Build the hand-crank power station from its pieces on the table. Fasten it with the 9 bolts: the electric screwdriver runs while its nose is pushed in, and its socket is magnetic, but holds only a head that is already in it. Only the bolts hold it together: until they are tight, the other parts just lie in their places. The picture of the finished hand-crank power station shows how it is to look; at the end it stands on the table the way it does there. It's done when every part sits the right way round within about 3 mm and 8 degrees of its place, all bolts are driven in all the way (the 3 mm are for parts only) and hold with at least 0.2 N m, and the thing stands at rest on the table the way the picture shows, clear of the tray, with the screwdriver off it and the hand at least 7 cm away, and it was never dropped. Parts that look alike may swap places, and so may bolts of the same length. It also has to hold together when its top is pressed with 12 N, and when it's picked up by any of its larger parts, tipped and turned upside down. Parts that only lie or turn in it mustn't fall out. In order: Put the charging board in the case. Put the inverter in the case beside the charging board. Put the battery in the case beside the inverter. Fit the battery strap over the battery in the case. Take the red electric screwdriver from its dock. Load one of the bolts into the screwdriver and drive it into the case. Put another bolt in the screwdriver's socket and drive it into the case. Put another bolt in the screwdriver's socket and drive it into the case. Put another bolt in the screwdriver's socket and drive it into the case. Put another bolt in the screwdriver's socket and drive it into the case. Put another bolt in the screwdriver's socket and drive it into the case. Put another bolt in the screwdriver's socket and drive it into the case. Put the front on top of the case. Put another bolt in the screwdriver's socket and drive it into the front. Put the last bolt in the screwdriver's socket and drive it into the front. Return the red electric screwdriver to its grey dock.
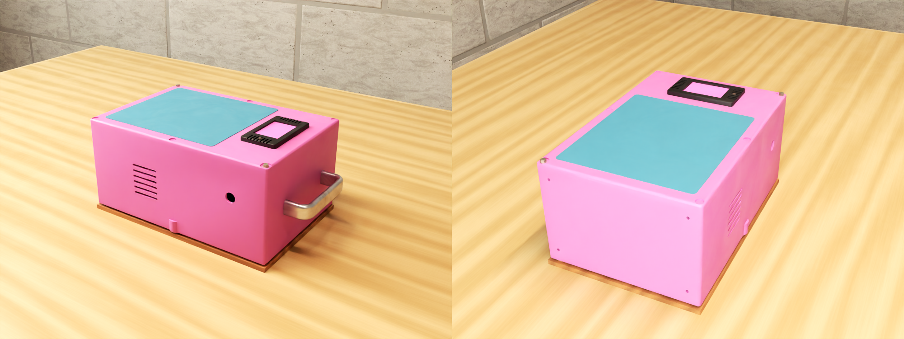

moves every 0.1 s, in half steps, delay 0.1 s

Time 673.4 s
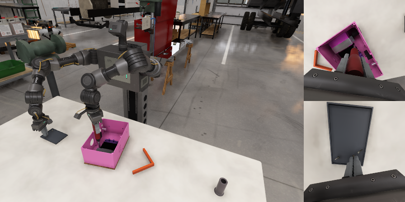C532 R331706464501600500490500401002e325605516 L432662429501600500444501583034e486564444

L500496500
hold
hold
L500500500
hold
L500500500
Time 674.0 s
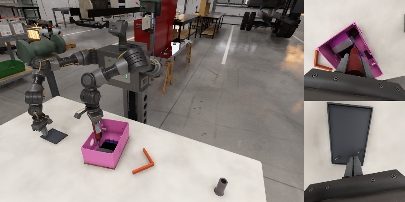C532 R331706464501600500490500401002e325605516 L432661429501600499444501583034e486563444

L500500500
L500502500
hold
L499500502
hold
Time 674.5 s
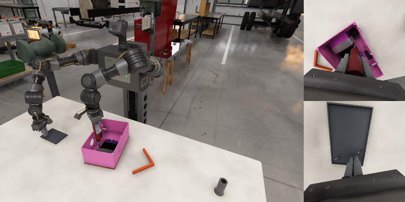C532 R331706464501600500490500401002e325605516 L433662429501600499444501583034e486564444

hold
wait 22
R500500500 L500500500
R500496500
R502486501 L500502500
R501474498
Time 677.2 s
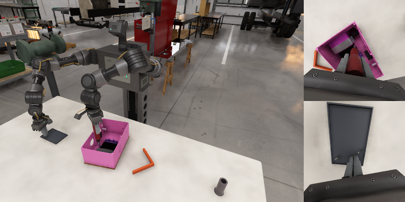C532 R331706464501600500490500401002e325605516 L432663429501600499444501583034e486564444

R504464499499502498500 L499500502
R515462500498502493500 L499500502
R529464500494504486500 L499502502
R551466496489506474500
R569470497484510462500 L500502500
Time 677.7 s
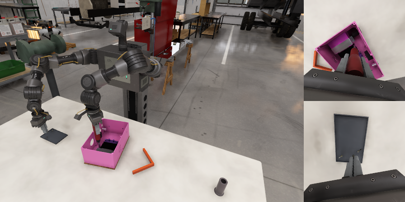C532 R335698463505600497488498401002e322600519 L432663429501600499444501583034e486565444

R582474498481512455500
R588476498481512449500 L502502501
R590474492480512447500 L500504500
R591472492480512445500 L500506500
R588472496482510445500 L501506498
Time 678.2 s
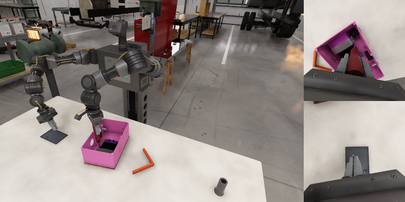C532 R355691462542589480475490404002e312607533 L432664429501600499444501583034e486565443

R588474498484508446500 L501506498
R592474499485508444500 L500508500
R592474497485508442500
R584472496485508444500
R578472497486508446500 L500506500
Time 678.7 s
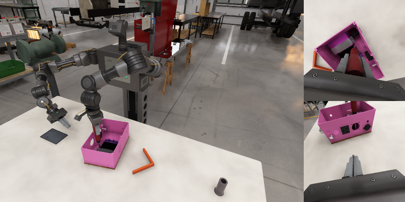C532 R378684461575556465463492408002e309624544 L432664429502600499444501583034e486565443

R573472500487506449500e516570519 L500508500
R562476501489504457500
R544480500494502471500
R525486499497502482500
R511492499498500491500
